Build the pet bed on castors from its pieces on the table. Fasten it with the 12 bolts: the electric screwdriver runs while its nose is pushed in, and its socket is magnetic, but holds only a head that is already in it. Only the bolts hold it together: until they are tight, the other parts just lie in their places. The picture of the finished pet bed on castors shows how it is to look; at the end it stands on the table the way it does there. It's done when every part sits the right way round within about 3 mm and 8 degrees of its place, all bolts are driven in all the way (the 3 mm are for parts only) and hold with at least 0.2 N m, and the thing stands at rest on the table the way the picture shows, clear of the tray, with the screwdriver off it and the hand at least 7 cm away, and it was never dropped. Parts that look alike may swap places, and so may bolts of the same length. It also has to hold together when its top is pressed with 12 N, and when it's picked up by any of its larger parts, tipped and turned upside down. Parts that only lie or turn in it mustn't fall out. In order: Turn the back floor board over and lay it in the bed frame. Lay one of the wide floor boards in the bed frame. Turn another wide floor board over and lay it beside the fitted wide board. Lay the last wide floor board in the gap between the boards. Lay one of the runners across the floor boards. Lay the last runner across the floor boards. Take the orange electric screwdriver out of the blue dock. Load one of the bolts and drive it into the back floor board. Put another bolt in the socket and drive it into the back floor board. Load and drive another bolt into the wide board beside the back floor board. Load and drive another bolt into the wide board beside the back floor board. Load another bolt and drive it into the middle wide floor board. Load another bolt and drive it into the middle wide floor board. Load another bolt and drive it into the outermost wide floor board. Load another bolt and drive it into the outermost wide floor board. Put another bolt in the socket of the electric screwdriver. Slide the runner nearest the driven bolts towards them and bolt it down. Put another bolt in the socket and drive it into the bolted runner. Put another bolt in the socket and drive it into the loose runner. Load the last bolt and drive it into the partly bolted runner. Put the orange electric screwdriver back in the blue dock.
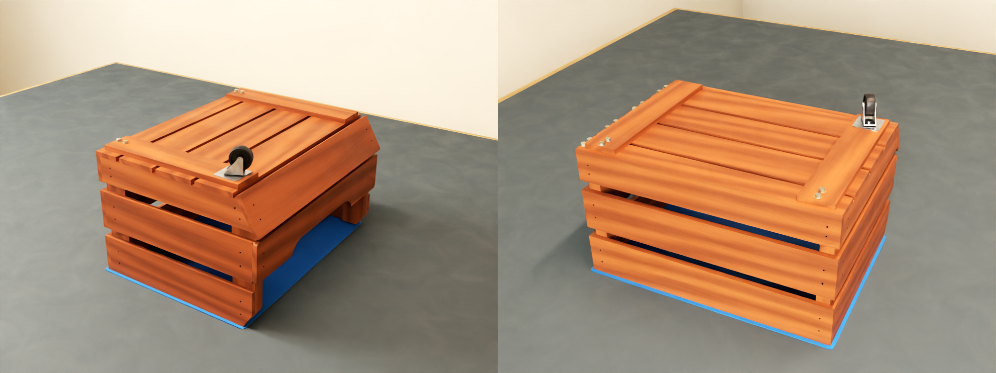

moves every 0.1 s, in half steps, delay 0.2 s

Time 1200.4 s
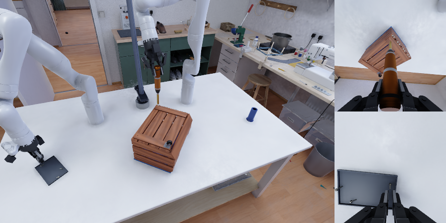C540 R345690382500600500416500555008e369540411 L491602449522588457589500547030e543523517

hold
hold
hold
hold
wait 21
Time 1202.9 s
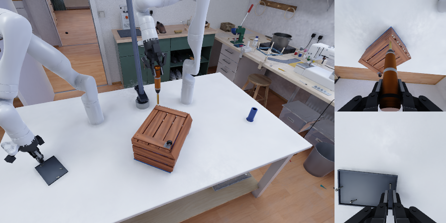C540 R345690382500600500416500555008e369540411 L491602449522588457589500547030e543523518

hold
hold
hold
hold
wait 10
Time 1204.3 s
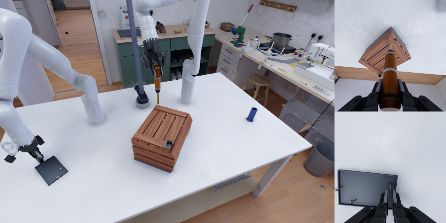C540 R345690382500600500416500555008e369540411 L491602449522588457589500547030e543523518

hold
hold
hold
hold
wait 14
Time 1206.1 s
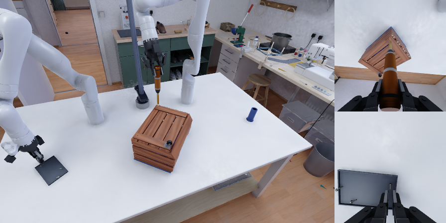C540 R345690382500600500416500555008e369540411 L491602449522588457589500547030e543523518

hold
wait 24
R502504502500502500500
R502510502500508500500 L498502500
R504516503500512500500 L498506498
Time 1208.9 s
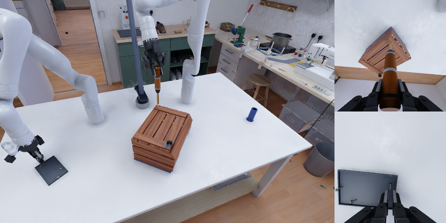C540 R345690382500600500416500555008e369541411 L491602449522588457589500547030e543523518

R502518504500514500500 L498508498
R502518502500512500500 L498508500
R500514500 L498506500
R502508500 L500506500
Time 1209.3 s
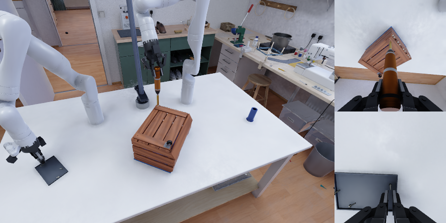C540 R345693383500600500422500562008e368543408 L490604449523587457588500547030e542523517

R500504496 L500506500
R501502494
L500500500
R501500496
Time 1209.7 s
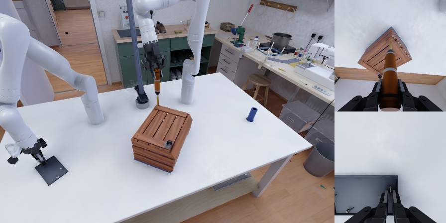C540 R345695382500600500423500563008e368543407 L490605449523587457589500547030e542523516

R500502498
R500504498
R500506500
hold
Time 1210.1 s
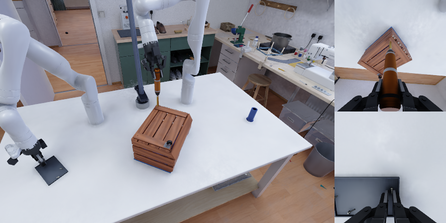C540 R346695381500600500423500563007e368544406 L490605449522588457589500546030e542523516

R500502500
R500502500
hold
hold
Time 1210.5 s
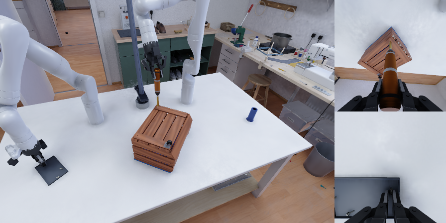C540 R346696381500600500423500563008e368544406 L490605449522588457589500546030e542523516

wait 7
L500500500
hold
L500502500
L500504502
L500506502
L498506502
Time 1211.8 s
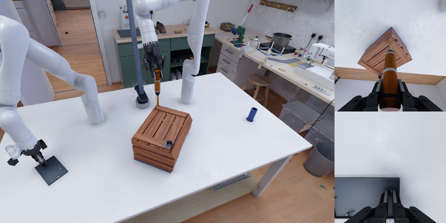C540 R346696381500600500423500563008e368544406 L490606449523588457589500547030e542523516

L500506500
L500508500
L502510500
L502512502
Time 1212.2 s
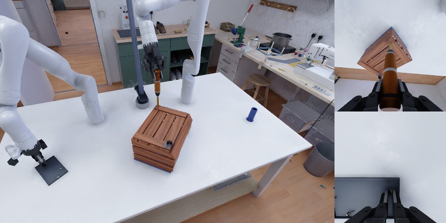C540 R346696381500600500423500563008e368544406 L490607449523587457589500546030e542523516

L502512502
L502512502
hold
hold
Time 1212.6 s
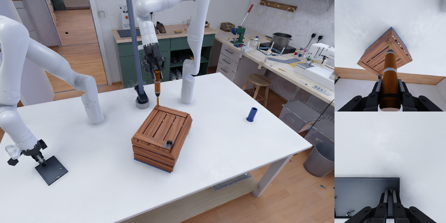C540 R346696381500600500423500563008e368544406 L491607449522587457589500546030e542523517

hold
hold
hold
hold
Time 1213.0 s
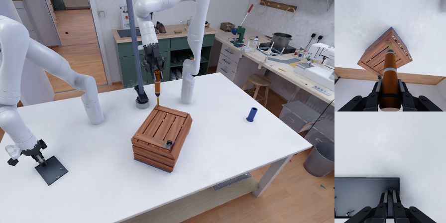C540 R346696381500600500423500563008e368544406 L491608449522587456589501546030e542523517

hold
hold
hold
hold
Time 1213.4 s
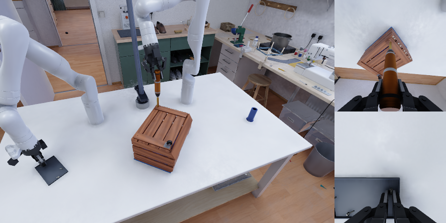C540 R346696381500600500423500563008e368544406 L491608449522587456589501546030e542523517

hold
hold
hold
hold
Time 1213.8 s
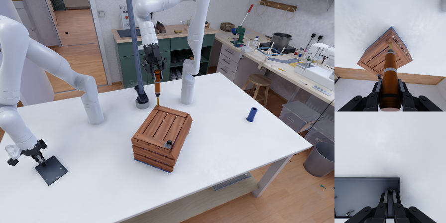C540 R346696381500600500423500563008e368544406 L491608449522587456589501546030e542523517

hold
hold
hold
hold
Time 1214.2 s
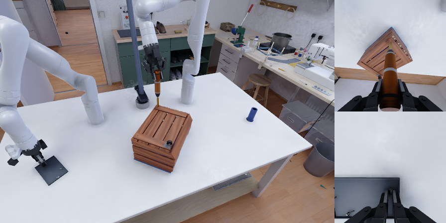C540 R346696381500600500423500563008e368544406 L491608449522587456589501546030e542523517

hold
hold
hold
R500502500500500500495
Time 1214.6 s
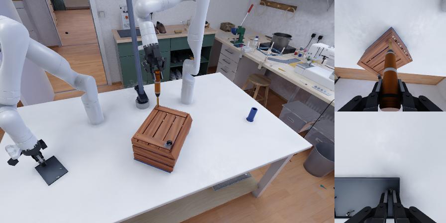C540 R346696381500600500423500563008e368544406 L491608449522587457589501546030e542523517

hold
hold
hold
hold
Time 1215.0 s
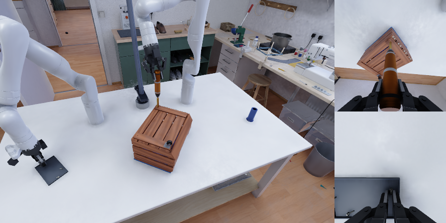C540 R346696381500600500423500563002e368544406 L491608449522587457589501546030e542523517

hold
hold
hold
hold
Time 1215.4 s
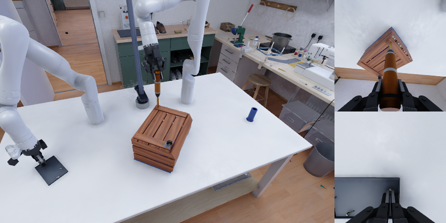C540 R346696381500600500422500563002e368544406 L491608449522587457589501546030e542523517

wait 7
R500502500500500500506
hold
hold
hold
hold
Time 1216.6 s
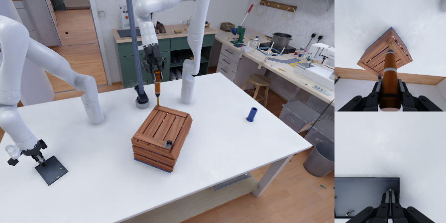C540 R346696381500600500422500563002e368544406 L491608449522587456589501546030e542523517

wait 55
R500500500 L500508500
R500496502
R504486501500496498500 L500510502
R510476501501490496500
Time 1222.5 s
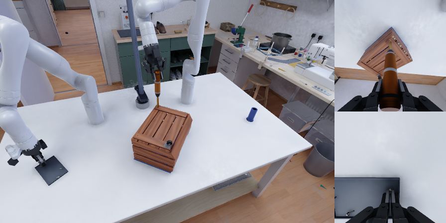C540 R346696381500600500422500563002e368544406 L491608449522587457589501546030e542523517

R531470502504476487500 L502510502
R555470503505458477500
R573468501504446469500
R582464498502440464500 L502508502
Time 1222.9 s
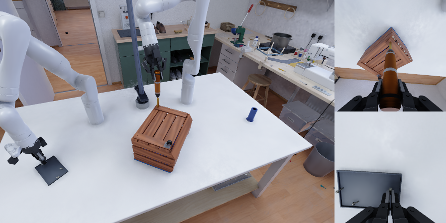C540 R350691382506600502415504552002e366541411 L491609449522587456589501546030e542523517

R588464493499440462500 L500510502
R587470489495440460500 L500510502
R587474487493442459500 L500510500
R587472489488444455500
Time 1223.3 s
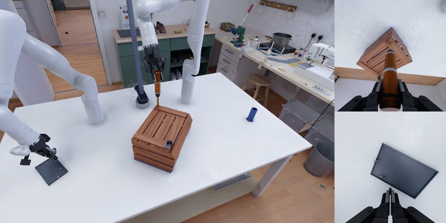C540 R368683381528596510404527512002e360541414 L491609449522587456588501547030e542523517

R590472491484446456500
R590472495482450456500
R593472499480452454500
R590470507476452453500e454534484
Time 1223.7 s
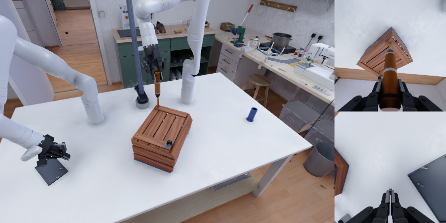C540 R387677379549585518420553470002e350547411 L491609449522587457589500546030e542523516

R588468511474454453500
R585468516472460453500
R581472518470464451500
R579474520468466452500
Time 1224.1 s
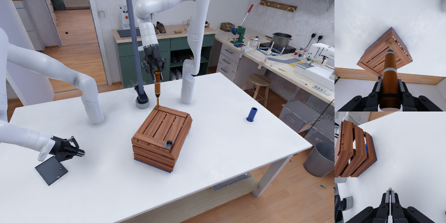C540 R406671380567570525457564437002e341554408 L491609449522587457589500546030e542523516

R577472523466468452500
R574472525466470452500
R572470525464474452500e426590485
R574468525462476450500e408622487
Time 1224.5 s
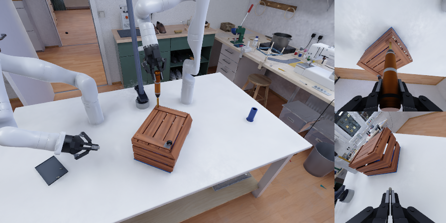C540 R423665385581550529497554416002e329566405 L491609449522587457589501546030e542523516

R573466523459480449500e408648487
R570468515459484449500
R564472510462488452500
R545482506474494469500
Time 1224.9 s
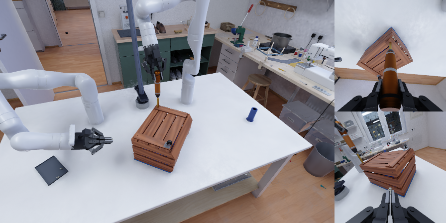C540 R439658390590528533527522406002e313594401 L491609449522587457589501546030e542523517

R525492505488498483500
R510498501495500495500
R502500502
R500500502500500500500
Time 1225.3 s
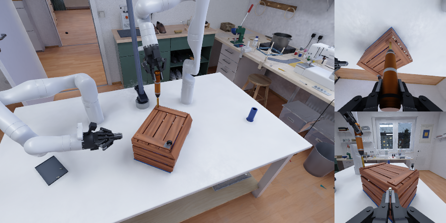C540 R447654391593515533534500406002e311606398 L491609449522587457589500546030e542523516

hold
hold
hold
hold
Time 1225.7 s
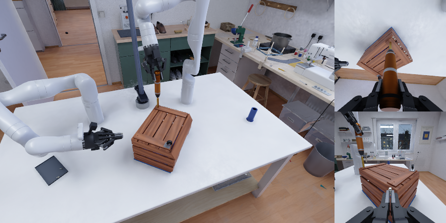C540 R447654391593515533534500406002e311606398 L491609449522587457589500546030e542523516

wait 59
L502506500
L502498502
L502488502
L500478498
L493468491
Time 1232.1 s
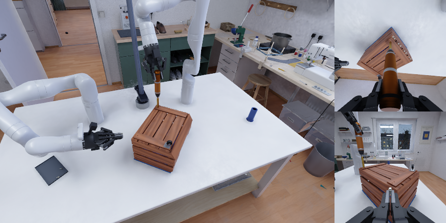C540 R447654391593515533534500406002e311606398 L491608449522587456589501546030e543523517

L480468470
L467474446
L454478423
L448484410
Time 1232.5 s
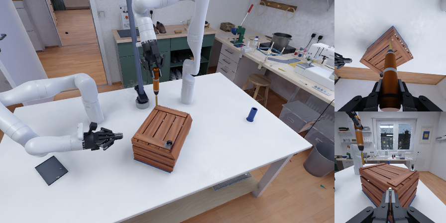C540 R447654391593515533534500406002e311606398 L487602443522588457589500546030e539524510

L446488404
L444490404
L438492405
L436494403
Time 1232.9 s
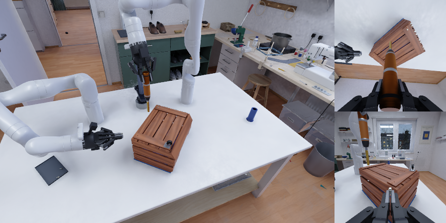C540 R447654391593515533534500406002e311606398 L475599423523588458588499547030e528529490

L440494409
L444492418e425548449
L446490426
L447496434
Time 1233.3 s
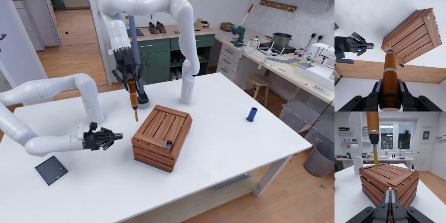C540 R447654391593515533534500406002e311606398 L462598404523588458588499547030e512540475

L452502441
L459508459
L469510474
L480506488
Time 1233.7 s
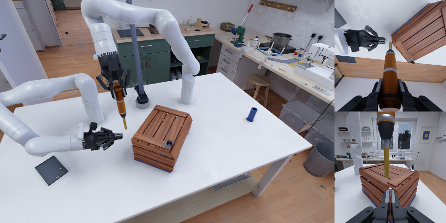C540 R447654391593515533534500406002e311606398 L453598393523588458588499547030e500549467

L489502495
R500498500
hold
hold
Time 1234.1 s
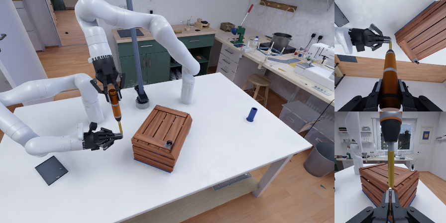C540 R447654391593515533534500406002e311606398 L449600390523587457588500547030e493555465

hold
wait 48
L500500502
L502504504
L502506504
